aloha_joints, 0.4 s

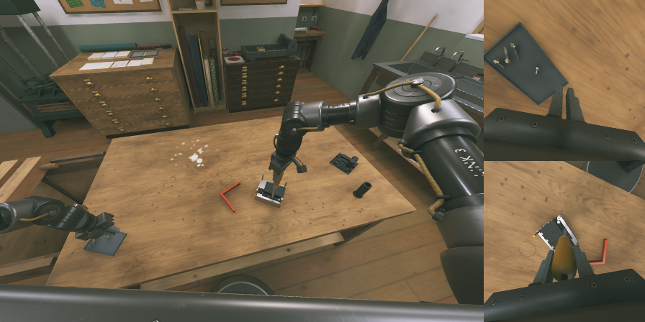R joints 98 15 -118 91 -64 7 118, 544 -139 245, 1 1 -100, -75 66 0, 34. L joints 58 77 -107 88 -34 1 -47, 348 571 63, 11 -14 -98, 54 -82 17, 8. Torso joints 867. Base. Camera 129 3 800, 66 2 -75, 3 -100 0
[1.010, 1.336, -1.874, 1.535, -0.585, 0.022, -0.819, 0.07, 1.706, 0.262, -2.056, 1.593, -1.114, 0.117, 2.058, 0.31, 0.867, 0.000, 0.000, 0.000]

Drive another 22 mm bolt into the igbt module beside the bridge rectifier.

[1.013, 1.295, -1.894, 1.285, -0.684, 0.083, -0.662, 0.08, 1.703, 0.262, -2.057, 1.593, -1.112, 0.115, 2.058, 0.00, 0.869, 0.000, 0.000, 0.000]
